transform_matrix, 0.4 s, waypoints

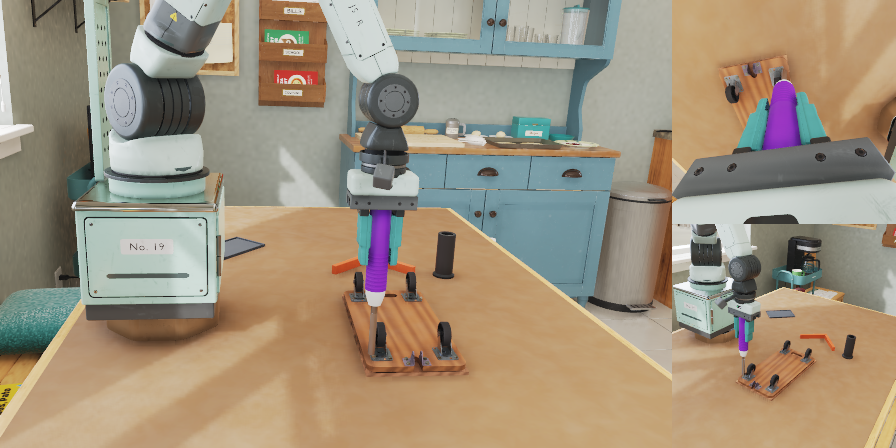R 332 -200 181, -1 -1 -100, -100 3 1, 32. Camera 144 -1026 453, 14 95 -26, 99 -14 4
matrix: -0.027 -1.000 -0.006 0.332 -1.000 0.028 -0.012 -0.200 0.012 0.006 -1.000 0.181; gripper: 0.032

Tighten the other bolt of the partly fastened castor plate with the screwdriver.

matrix: -0.027 -1.000 -0.006 0.335 -1.000 0.028 -0.011 -0.203 0.011 0.006 -1.000 0.183; gripper: 0.000
